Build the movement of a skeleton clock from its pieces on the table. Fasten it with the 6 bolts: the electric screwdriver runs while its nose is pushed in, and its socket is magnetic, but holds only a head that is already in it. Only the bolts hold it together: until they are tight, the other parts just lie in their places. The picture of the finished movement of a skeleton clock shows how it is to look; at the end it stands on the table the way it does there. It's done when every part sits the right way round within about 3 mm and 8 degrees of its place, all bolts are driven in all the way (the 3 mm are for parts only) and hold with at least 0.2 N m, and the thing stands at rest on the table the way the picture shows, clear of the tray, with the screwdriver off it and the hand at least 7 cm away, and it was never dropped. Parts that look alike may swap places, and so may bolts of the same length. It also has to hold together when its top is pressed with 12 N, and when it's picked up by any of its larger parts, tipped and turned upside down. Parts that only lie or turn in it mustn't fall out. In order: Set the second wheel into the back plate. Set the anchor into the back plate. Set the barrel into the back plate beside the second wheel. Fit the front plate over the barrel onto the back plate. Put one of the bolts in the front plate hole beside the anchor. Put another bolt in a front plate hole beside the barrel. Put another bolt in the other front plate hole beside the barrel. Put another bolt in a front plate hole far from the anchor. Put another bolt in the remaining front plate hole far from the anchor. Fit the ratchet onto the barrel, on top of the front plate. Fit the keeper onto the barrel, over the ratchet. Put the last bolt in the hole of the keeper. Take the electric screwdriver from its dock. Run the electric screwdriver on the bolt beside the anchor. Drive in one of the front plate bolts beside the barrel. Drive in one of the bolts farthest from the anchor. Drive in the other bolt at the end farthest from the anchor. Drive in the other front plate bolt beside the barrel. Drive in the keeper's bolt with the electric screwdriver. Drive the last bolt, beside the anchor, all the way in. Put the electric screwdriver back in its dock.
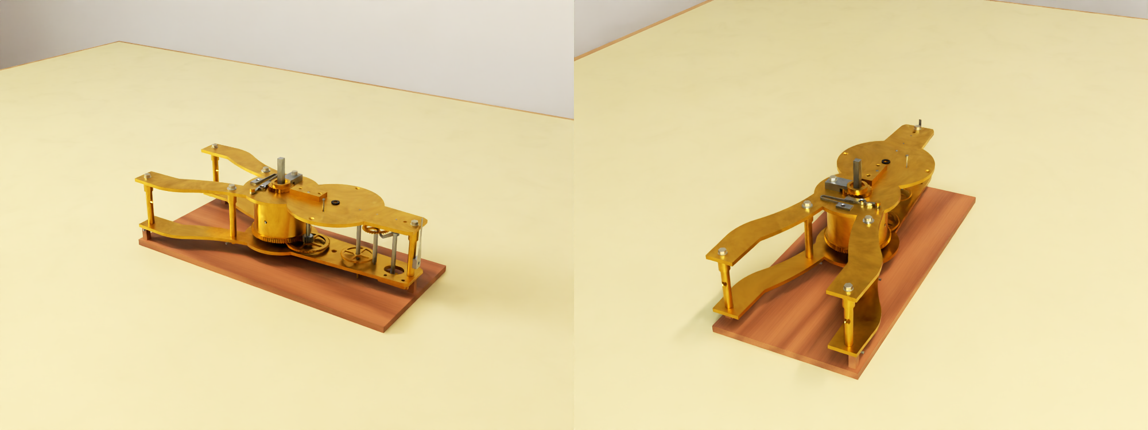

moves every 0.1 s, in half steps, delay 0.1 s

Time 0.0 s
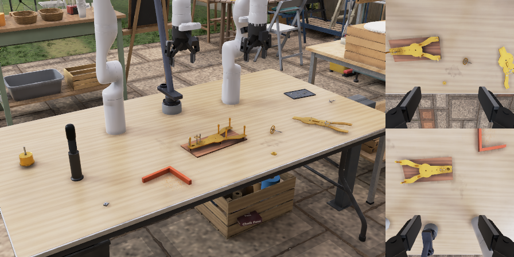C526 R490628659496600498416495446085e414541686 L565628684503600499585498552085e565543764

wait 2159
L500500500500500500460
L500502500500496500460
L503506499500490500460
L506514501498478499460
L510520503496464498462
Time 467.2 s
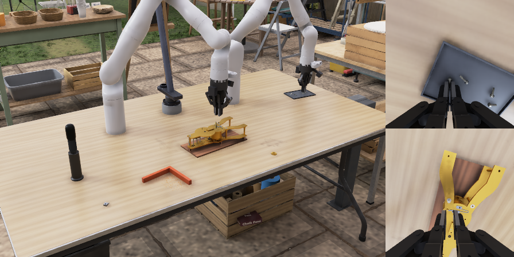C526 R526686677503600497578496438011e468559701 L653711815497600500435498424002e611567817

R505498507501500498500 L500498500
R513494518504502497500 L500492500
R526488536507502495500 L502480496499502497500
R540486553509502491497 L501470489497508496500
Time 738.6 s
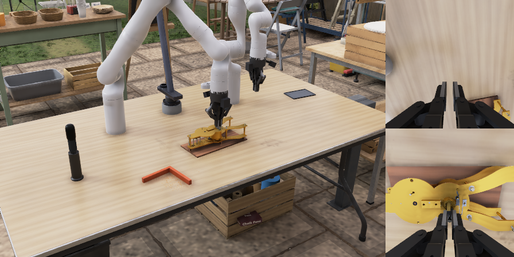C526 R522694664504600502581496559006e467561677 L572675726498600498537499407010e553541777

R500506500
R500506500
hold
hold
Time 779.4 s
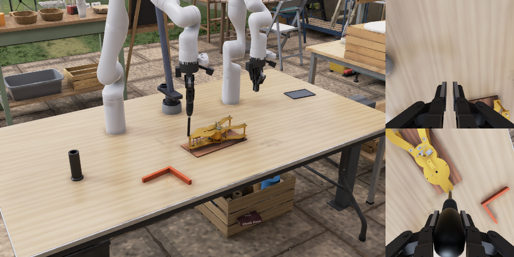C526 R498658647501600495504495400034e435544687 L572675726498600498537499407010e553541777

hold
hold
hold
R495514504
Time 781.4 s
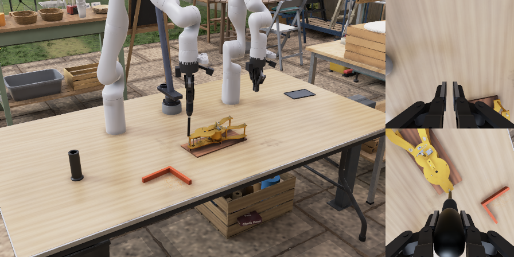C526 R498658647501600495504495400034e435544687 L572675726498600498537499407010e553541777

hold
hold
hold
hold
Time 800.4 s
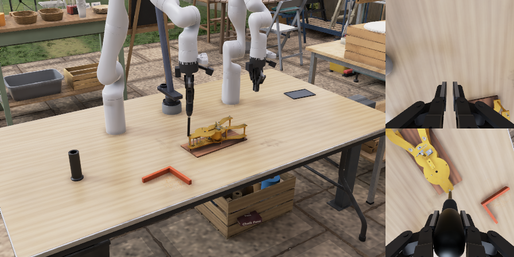C526 R498658647501600495504495400034e434544687 L572675726498600498537499407010e553541777

hold
hold
hold
R496516503
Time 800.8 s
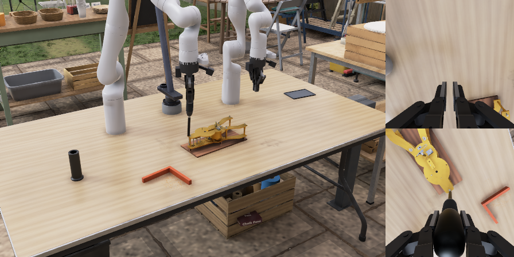C526 R498658647501600496504496400034e435545687 L572675726498600498537499407010e553541777

hold
hold
hold
R496514503
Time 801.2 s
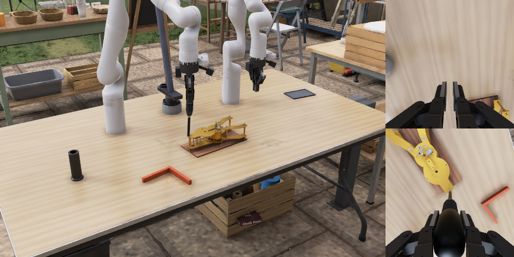C526 R498658647501600495504495400034e435545687 L572675726498600498537499407010e553541777

hold
hold
hold
hold
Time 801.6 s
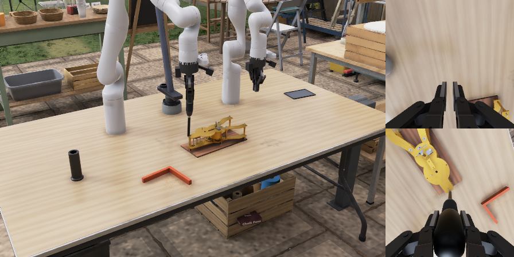C526 R498658647500600495504495400034e435545687 L572675726498600498537499407010e553541777

R498516504
hold
R496514503
hold
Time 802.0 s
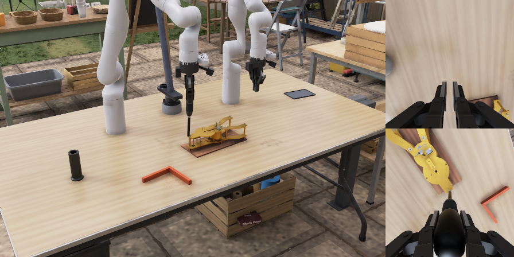C526 R498658647500600495504495400034e435545687 L572675726498600498537499407010e553541777

hold
R498512504
hold
hold
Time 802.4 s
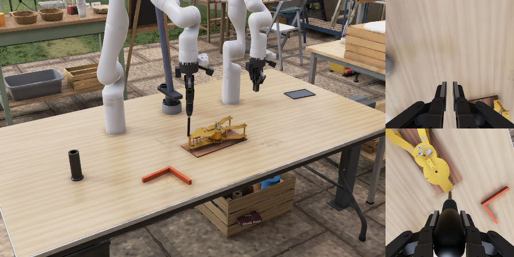C526 R498658647500600495504495400034e435545687 L572675726498600498537499407010e553541777

hold
hold
hold
hold
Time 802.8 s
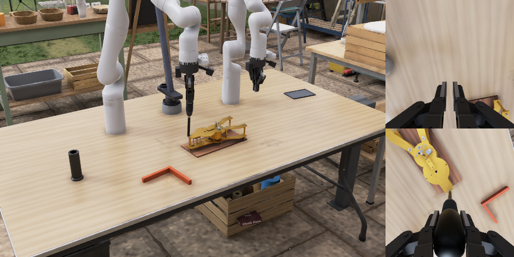C526 R498658647501600495504495400034e435545687 L572675726498600498537499407010e553541777

R496514503
hold
R496514503
R498516504
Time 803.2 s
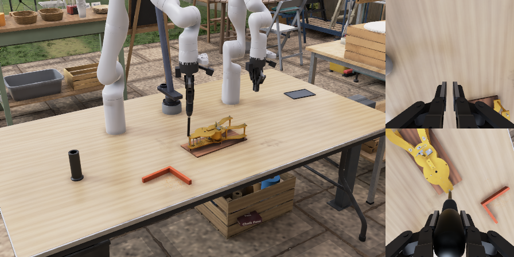C526 R498658647500600496504496400034e435545687 L572675726498600498537499407010e553541777

hold
hold
hold
hold
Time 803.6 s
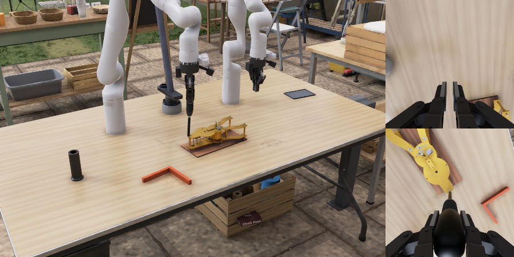C526 R498658647501600495504495400034e435545687 L572675726498600498537499407010e553541777

hold
hold
hold
hold
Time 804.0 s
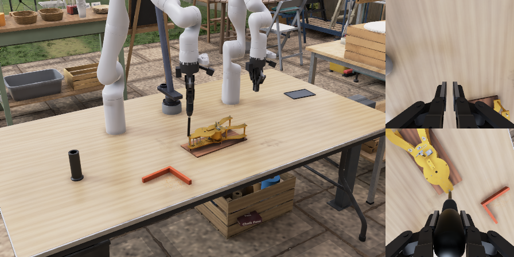C526 R498658647500600495504495400034e435545687 L572675726498600498537499407010e553541777

hold
hold
hold
R495514504
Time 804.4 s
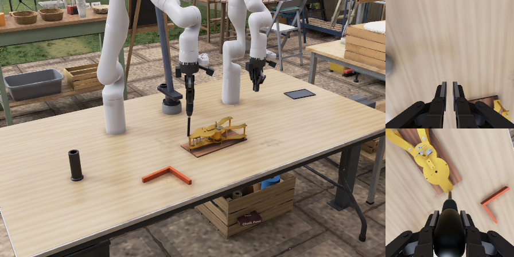C526 R498658647501600495504495400034e435545687 L572675726498600498537499407010e553541777

hold
hold
R496516503
hold
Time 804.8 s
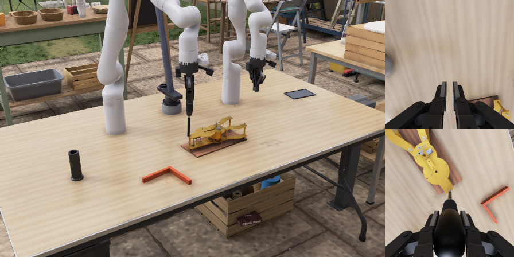C526 R498658647500600495504495400034e435545687 L572675726498600498537499407010e553541777

R496516503
hold
hold
hold
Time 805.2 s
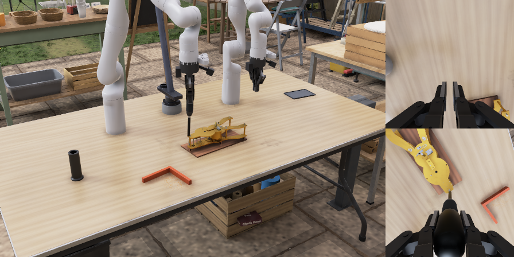C526 R498658647500600495504495400034e435545687 L572675726498600498537499407010e553541777

hold
hold
hold
hold
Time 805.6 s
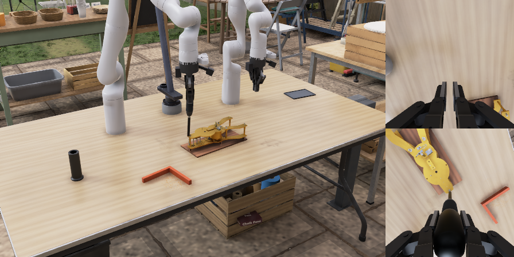C526 R498658647501600495504495400034e435544687 L572675726498600498537499407010e553541777

hold
hold
hold
R495514504
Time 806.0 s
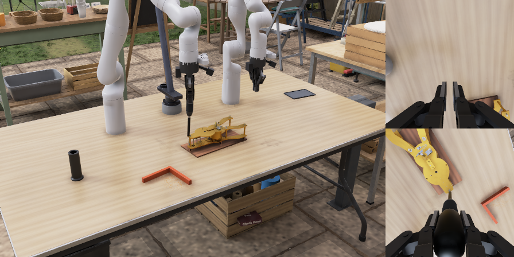C526 R498658647501600495504495400034e435545687 L572675726498600498537499407010e553541777

hold
hold
hold
hold
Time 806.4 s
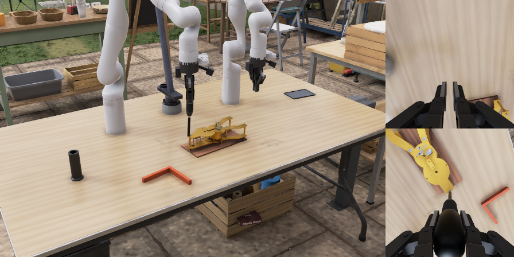C526 R498658647500600495504495400033e435544687 L572675726498600498537499407010e553541777

hold
hold
hold
hold
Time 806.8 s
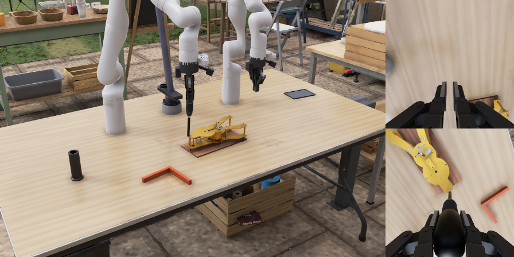C526 R498658647501600495504495400034e435544687 L572675726498600498537499407010e553541777

hold
R496516503
hold
R496514503
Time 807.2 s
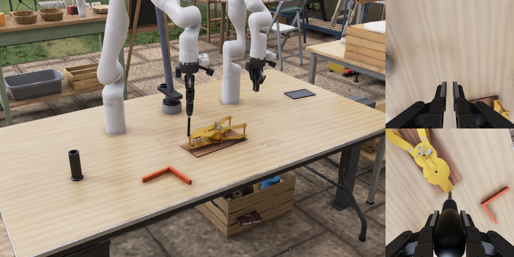C526 R498658647500600495504495400034e435545687 L572675726498600498537499407010e553541777

hold
hold
hold
hold
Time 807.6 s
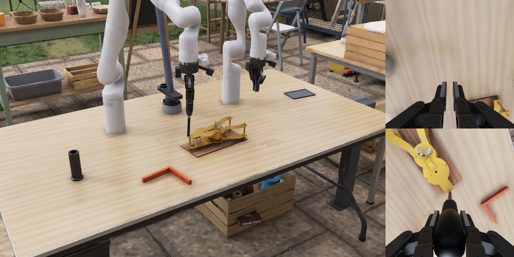C526 R498658647501600495504495400034e435544687 L572675726498600498537499407010e553541777

hold
hold
hold
hold
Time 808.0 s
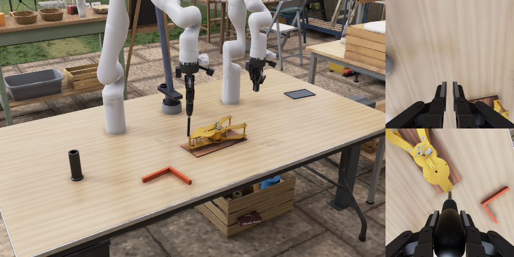C526 R498658647500600495504495400034e435545687 L572675726498600498537499407010e553541777

hold
hold
hold
hold
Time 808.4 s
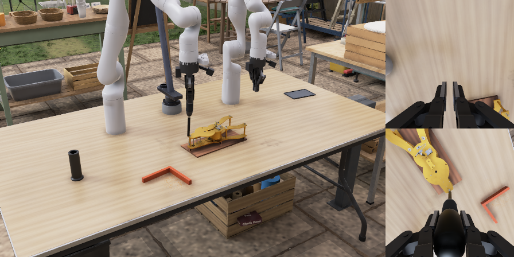C526 R498658647500600495504495400034e435545687 L572675726498600498537499407010e553541777

hold
hold
hold
hold
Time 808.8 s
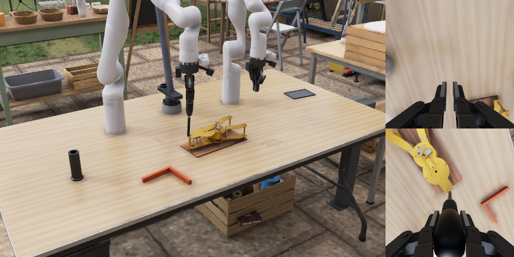C526 R498658647500600495504495400034e435545687 L572675726498600498537499407010e553541777

hold
hold
hold
hold
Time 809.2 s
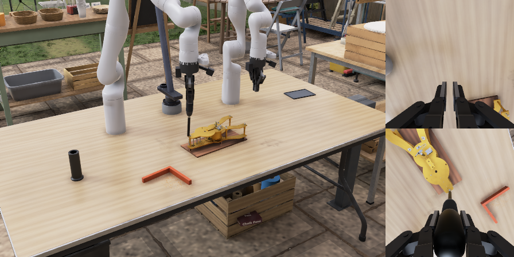C526 R498658647500600495504495400034e435545687 L572675726498600498537499407010e553541777

hold
hold
hold
hold
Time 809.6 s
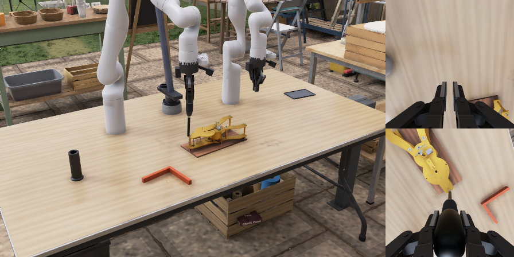C526 R498658647500600495504495400034e435544687 L572675726498600498537499407010e553541777

hold
hold
hold
hold
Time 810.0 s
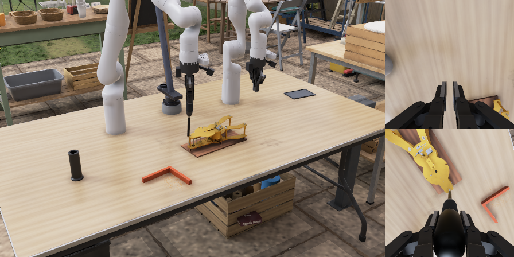C526 R498658647500600495504495400034e435545687 L572675726498600498537499407010e553541777

hold
hold
hold
hold
